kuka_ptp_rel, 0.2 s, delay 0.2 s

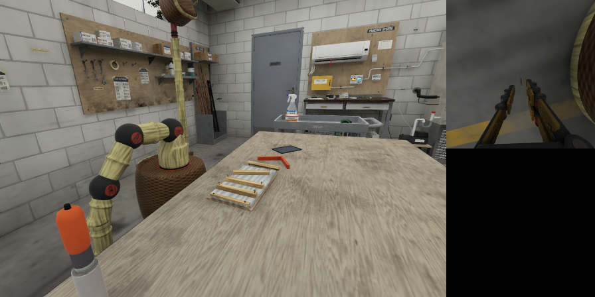R joints 101 86 46 45 0 3 -87, -54 -420 81, 0 0 -100, 25 97 0, 27. Torso joints 3. Base. Camera 712 -817 1141, -41 86 -29, 91 42 -3

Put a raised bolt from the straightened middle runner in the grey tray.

PTP_REL {A1 -0.25, A2 3.53, A3 -1.81, A4 -2.54, A5 -0.02, A6 0.82, A7 0.27}
GRIP(14.0)
